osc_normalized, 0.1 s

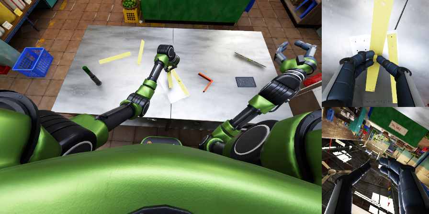R 529 -518 1212, 98 -18 -2, 14 81 -56, 19, tips 0 -19 146, 12 17 147, -12 17 147. L 680 -27 851, 20 15 -97, 26 -96 -10, 4, tips 0 11 145, 12 -11 147, -12 -10 147. Base. Camera 90 2 1559, 36 2 -93, 6 -100 0

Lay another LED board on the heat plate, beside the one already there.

[0.000, 0.000, 0.000, 0.000, 0.000, 0.000, 0.70, 0.000, 0.000, 0.000, 0.000, 0.000, 0.000, 0.000, 0.000, 0.000, 0.012, -0.026, -0.031, -0.049, 0.056, 0.064, 1.00, 0.000, 0.000, 0.000, 0.000, 0.000, 0.000, 0.000, 0.000, 0.000, 0.000, 0.000, 0.000]
